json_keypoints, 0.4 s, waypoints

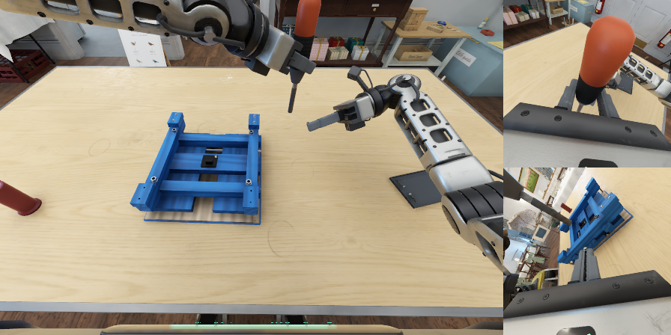R 503 -154 127, -14 92 -37, 79 -12 -61, 2. L 516 -97 277, 42 -76 -49, -87 -49 0, 36. Base. Head 0 52. Camera 115 0 453, 61 0 -79, 0 -100 0
{"right": {"points": [519.9, -264.6, 171.2, 494.0, -153.0, 134.0, 511.0, -155.5, 120.8]}, "left": {"points": [465.7, -6.0, 336.4, 492.0, -110.9, 277.3, 540.9, -83.6, 277.1]}, "base": [0.0, 0.0, 0.000], "head": [0.001, 0.909]}

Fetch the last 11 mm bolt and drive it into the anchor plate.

{"right": {"points": [529.3, -226.3, 159.1, 501.2, -111.7, 134.9, 520.7, -109.4, 131.4]}, "left": {"points": [465.3, -5.8, 337.2, 495.9, -108.4, 278.3, 536.2, -85.9, 278.2]}, "base": [-0.3, 0.0, 0.000]}
